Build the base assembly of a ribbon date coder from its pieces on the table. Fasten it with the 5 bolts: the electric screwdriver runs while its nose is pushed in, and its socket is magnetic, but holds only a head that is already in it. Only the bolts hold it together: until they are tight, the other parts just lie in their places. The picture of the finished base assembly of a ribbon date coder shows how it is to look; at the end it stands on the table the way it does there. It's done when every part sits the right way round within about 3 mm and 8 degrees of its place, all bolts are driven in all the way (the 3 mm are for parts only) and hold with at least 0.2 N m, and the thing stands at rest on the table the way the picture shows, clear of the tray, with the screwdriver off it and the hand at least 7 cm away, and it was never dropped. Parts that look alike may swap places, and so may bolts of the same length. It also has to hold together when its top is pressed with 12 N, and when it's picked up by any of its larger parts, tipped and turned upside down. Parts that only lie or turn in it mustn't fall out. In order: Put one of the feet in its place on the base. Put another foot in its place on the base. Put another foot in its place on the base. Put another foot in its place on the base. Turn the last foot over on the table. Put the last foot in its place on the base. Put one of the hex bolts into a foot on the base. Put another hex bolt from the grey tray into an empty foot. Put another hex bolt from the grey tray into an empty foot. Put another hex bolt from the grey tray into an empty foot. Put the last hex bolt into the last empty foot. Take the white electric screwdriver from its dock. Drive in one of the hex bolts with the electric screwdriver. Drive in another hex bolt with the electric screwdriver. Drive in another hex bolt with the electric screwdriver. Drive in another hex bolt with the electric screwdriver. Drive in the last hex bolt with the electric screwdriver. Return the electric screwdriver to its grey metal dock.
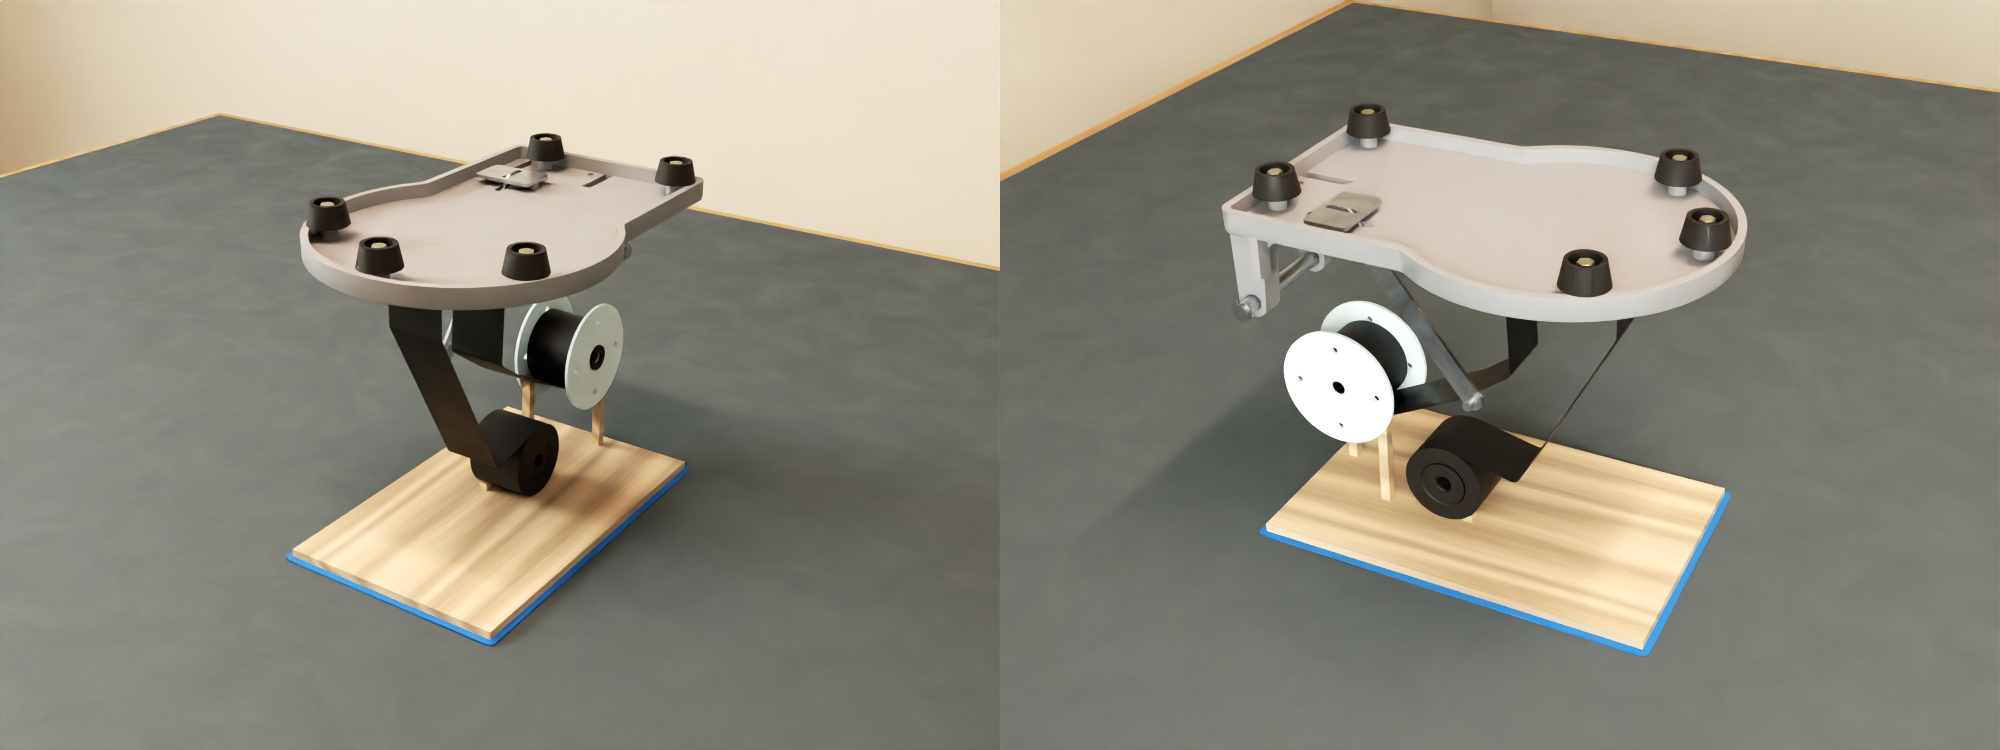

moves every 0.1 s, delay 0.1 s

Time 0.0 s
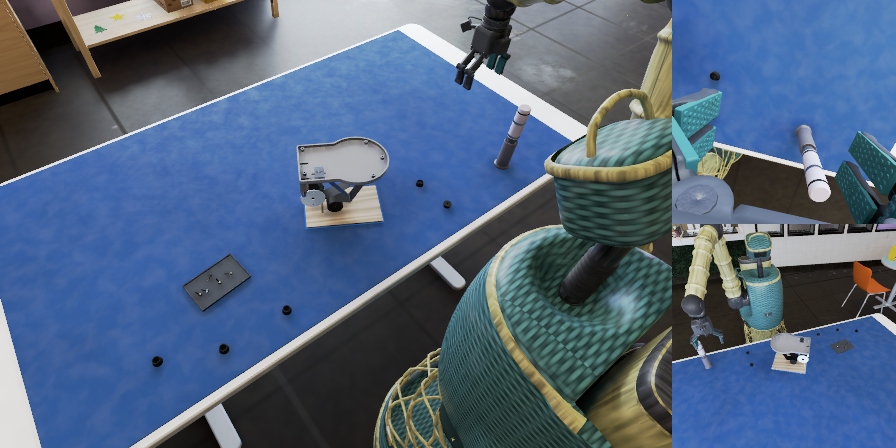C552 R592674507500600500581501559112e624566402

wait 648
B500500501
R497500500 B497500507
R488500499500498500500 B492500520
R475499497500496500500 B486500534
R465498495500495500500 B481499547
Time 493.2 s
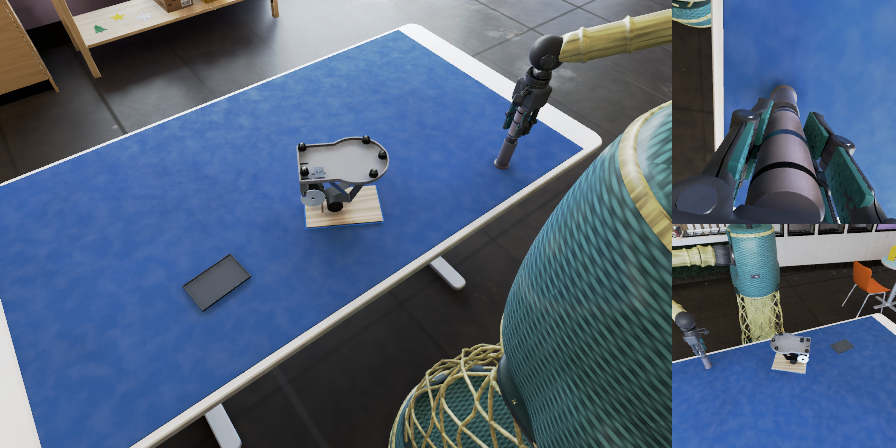C552 R628707498500600500456500590034e731600461

R499463498
R499457499e508490491
R500455501
R498454501
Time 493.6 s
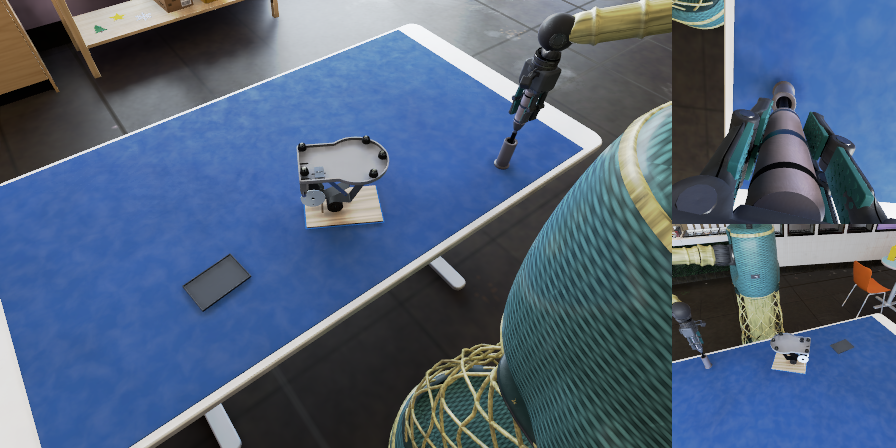C552 R628692497500600500455500590034e734597457

R494452499
R485453495e495485501
R474455492
R465461490
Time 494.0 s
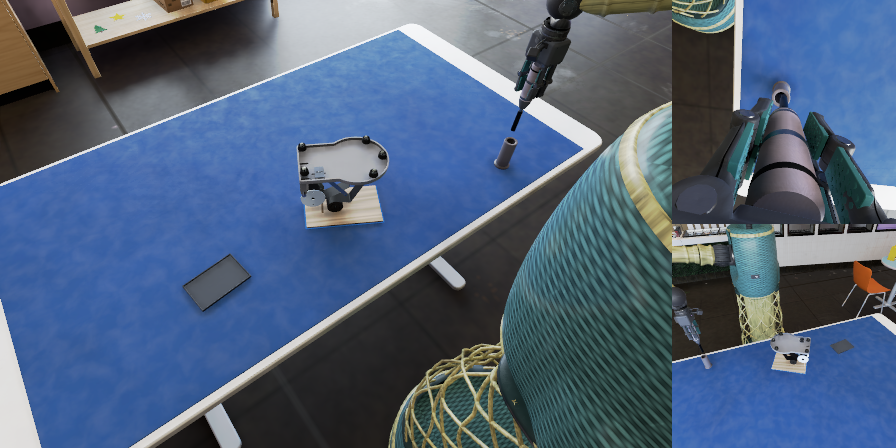C552 R624672496500600500455500589034e735591455

R458467489
R455471488e465478516
R453476488
R452480489
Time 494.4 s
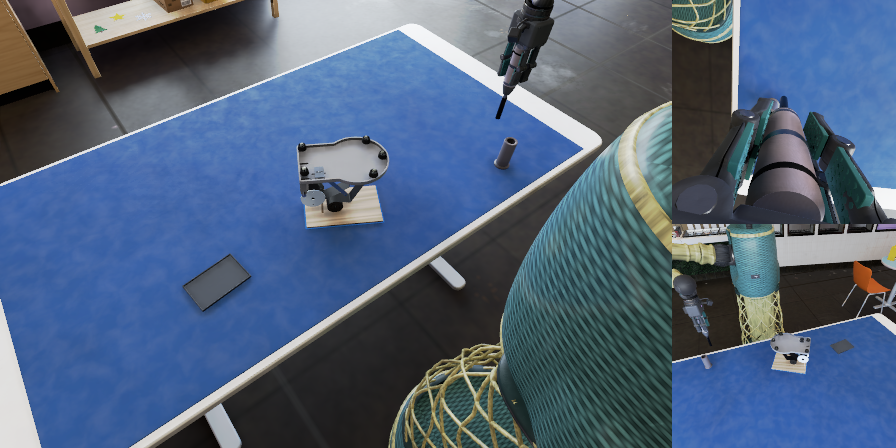C552 R606659492500600500455500589034e722580461

R451482490e458482515
R451484489
R451487487
R450489487e454487512
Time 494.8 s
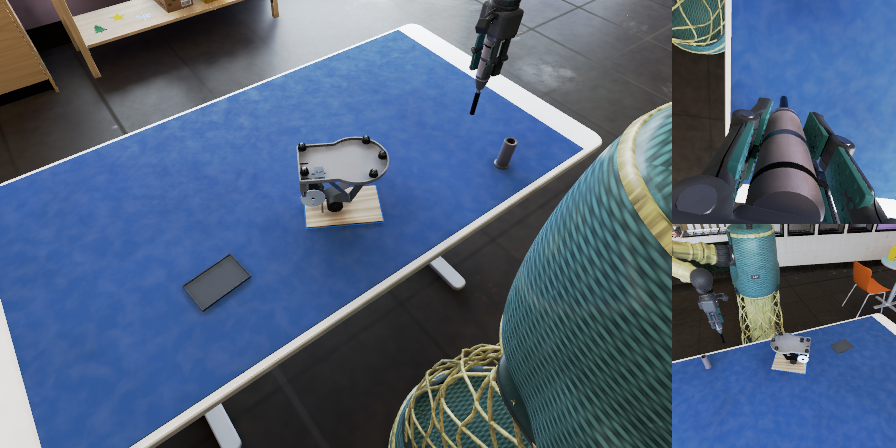C552 R585652487500600500455501589034e704572468

R448490487
R448492487
R448492486e452491508
R448493485
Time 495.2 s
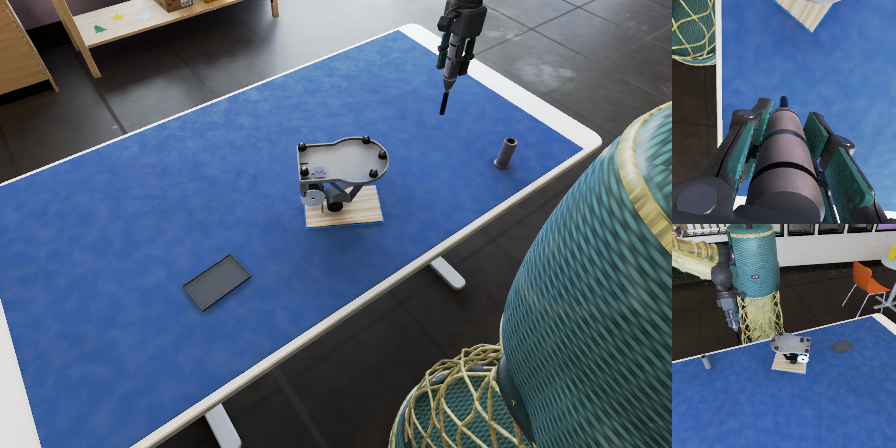C552 R562648482500600499455501589034e682565472

R448495486
R448497487e450497502
R448499488
R449501488e451502500
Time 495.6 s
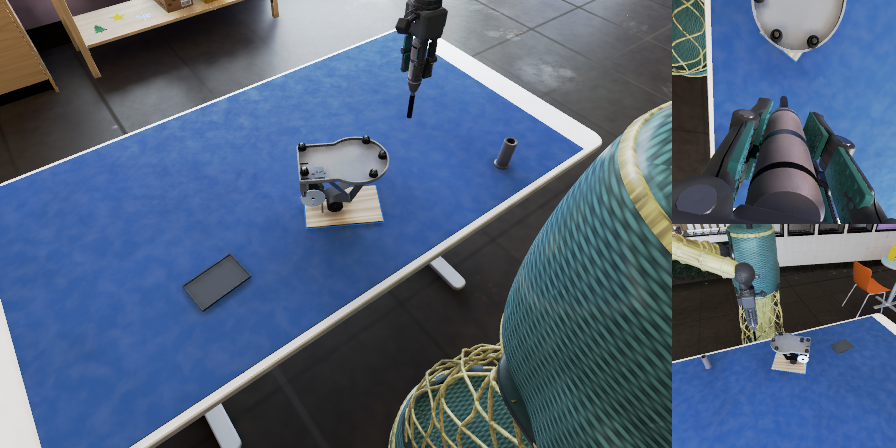C552 R540647476501600499455501589034e660563474

R451502488
R457506489500500501500
R467509491e468507499
R479510495
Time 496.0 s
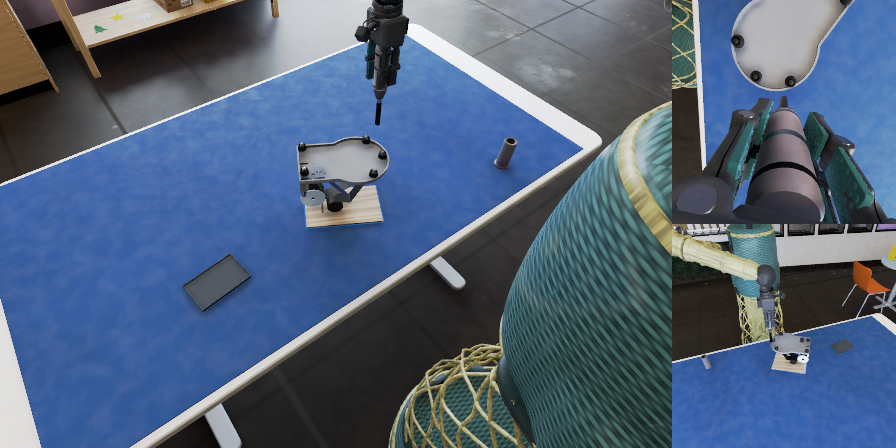C552 R520649471501600499455501589034e639563473

R490509499
R496507499
R499504499
R500502500
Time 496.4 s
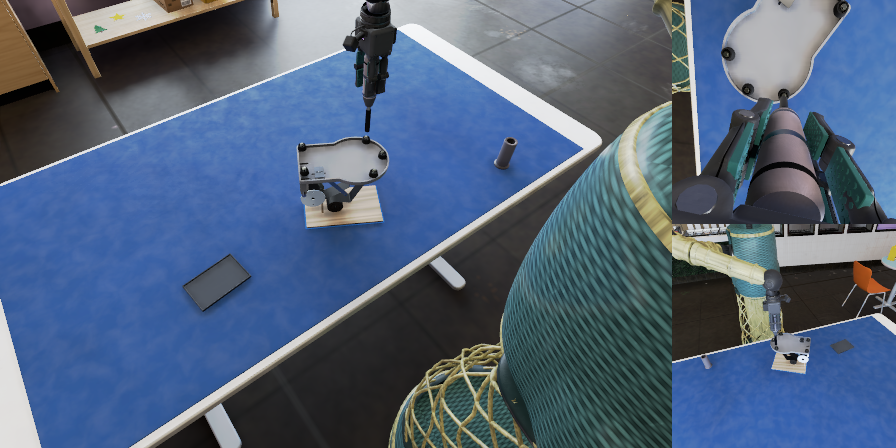C552 R515653470500600499455501589034e632566474

R500502500
R500501500
R500500500
hold
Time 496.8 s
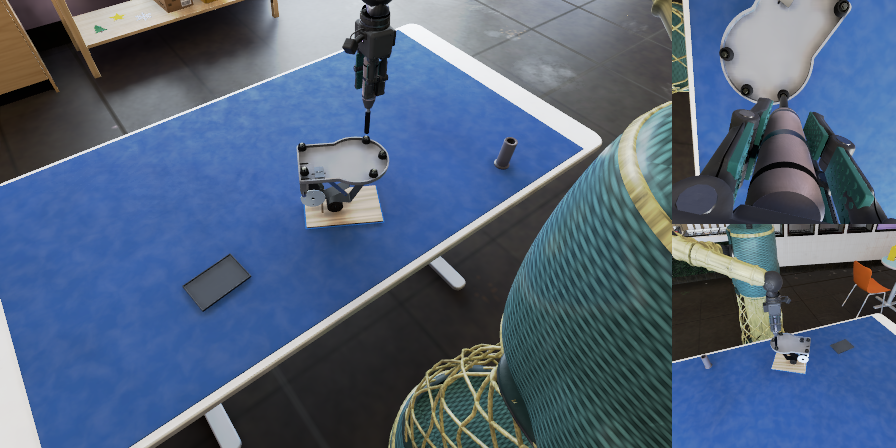C552 R515655470500600499455501589034e632567474

R500499500
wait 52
R500500499
R499501499
R499502499
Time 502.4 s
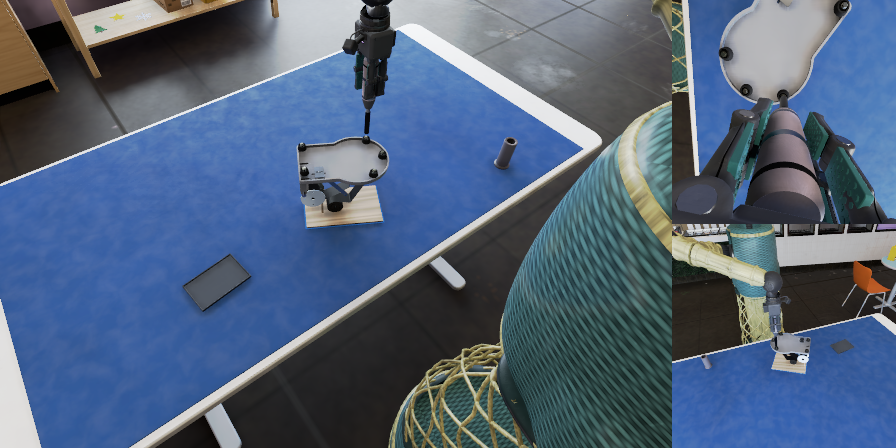C552 R515655470500600499455501589034e632567474

R500501498
R501501498
R501502499
R500502499
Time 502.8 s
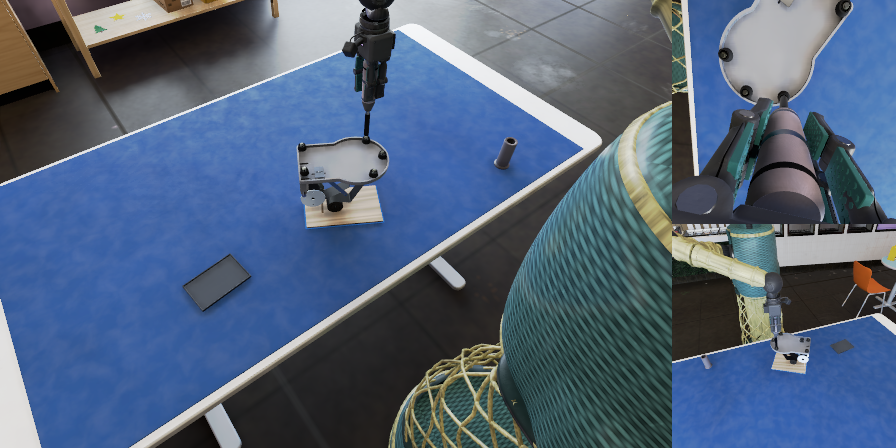C552 R515656470500600499455500589034e631567474

R500502500
R500501500
R501501499
hold
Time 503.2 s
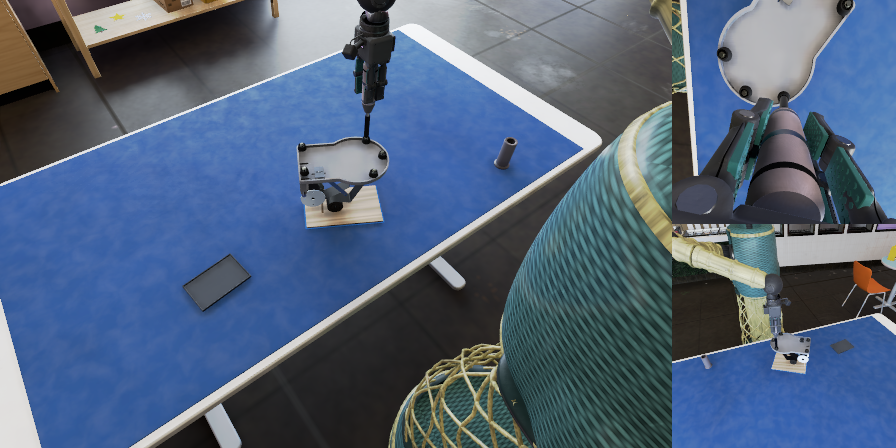C552 R515658470500600499455501590034e631568474

hold
hold
hold
hold
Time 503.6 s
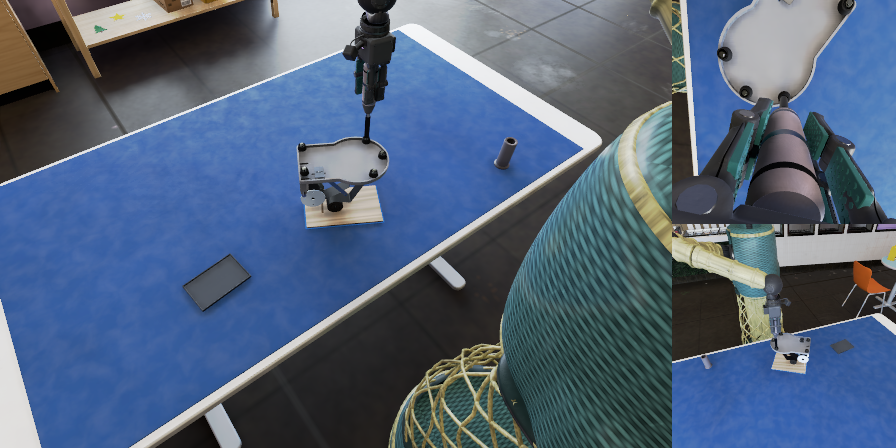C552 R515658470500600499455501590034e631568474

hold
hold
hold
hold
